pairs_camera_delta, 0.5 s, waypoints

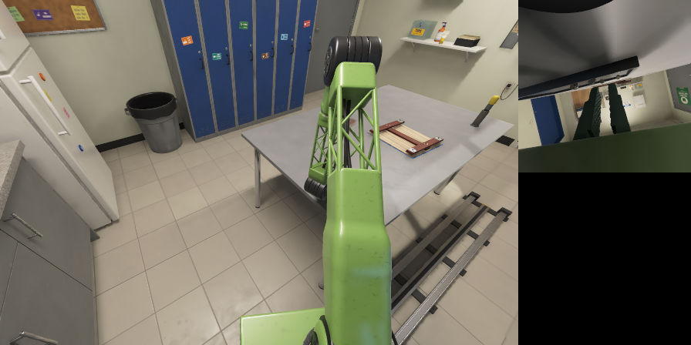R 407 45 1038, 67 -6 74, -65 -51 56, 14. Base. Head -5 42. Camera 748, 0 -74 -67

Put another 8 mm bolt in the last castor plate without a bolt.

position x=+2 y=+7 z=+8 rotation rx=+0.0 ry=+1.5 rz=+1.4 grip=+3 | base forward=+0 left=+0 turn_left=+0.0 | head pan=+0.1 tilt=+0.1
